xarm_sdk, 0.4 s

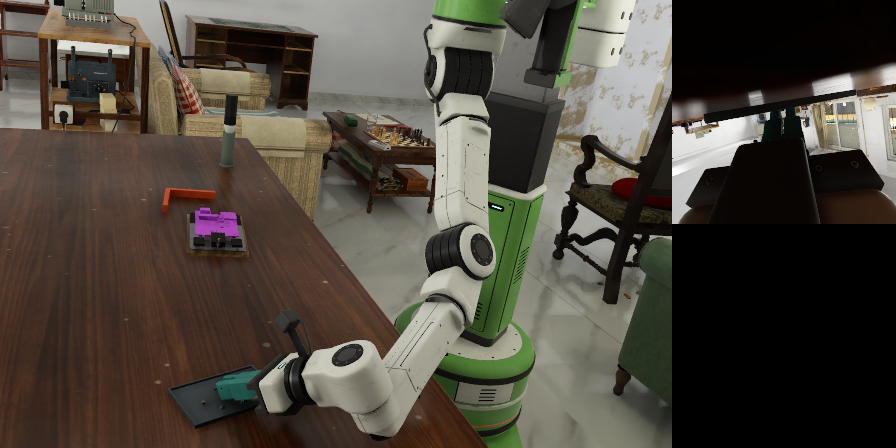R 891 -27 21, 14 -87 -47, 99 16 0, 6. Base. Camera 1533 517 629, -79 -49 -36, -56 82 13
arm.set_servo_cartesian([891.1, -27.0, 21.0, 179.9, 62.1, 99.2])
arm.set_gripper_position(58)
base.move(0.0, 0.0, 0.0)

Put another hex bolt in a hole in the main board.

arm.set_servo_cartesian([890.3, -27.2, 26.6, 180.0, 61.9, 99.2])
arm.set_gripper_position(1)
